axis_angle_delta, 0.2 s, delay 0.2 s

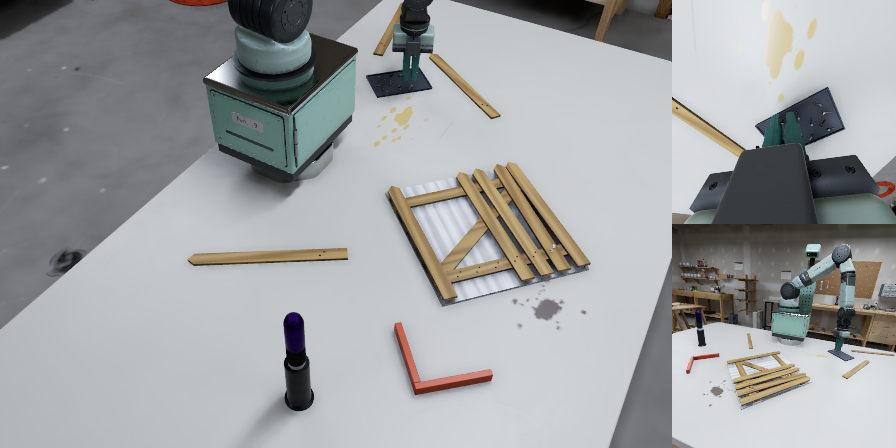R 122 348 61, 0 0 -100, -89 -45 0, 8. Camera 681 -920 958, -36 59 -72, 85 52 0

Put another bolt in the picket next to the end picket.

position: -4.8 -0.1 -1.7; rotation: -0.02 0.09 -1.00 1.6; gripper: 0.9
